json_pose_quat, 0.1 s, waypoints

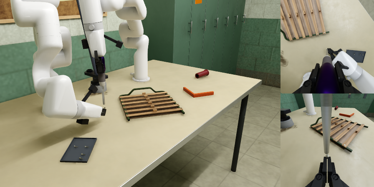R 364 -262 62, -15 88 -44, 99 17 0, 2. L 358 -238 265, 7 6 -100, 70 -71 0, 36. Camera 1127 -812 512, -64 68 -37, 73 68 -2
{"right": {"position": [0.364, -0.262, 0.062], "rotation": [0.402, -0.547, -0.649, -0.342], "gripper": 0.002}, "left": {"position": [0.358, -0.238, 0.265], "rotation": [0.016, -0.924, -0.381, -0.042], "gripper": 0.036}}

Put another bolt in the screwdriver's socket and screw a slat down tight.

{"right": {"position": [0.364, -0.262, 0.063], "rotation": [0.403, -0.547, -0.649, -0.342], "gripper": 0.000}, "left": {"position": [0.358, -0.236, 0.252], "rotation": [0.013, -0.911, -0.409, -0.044], "gripper": 0.000}}
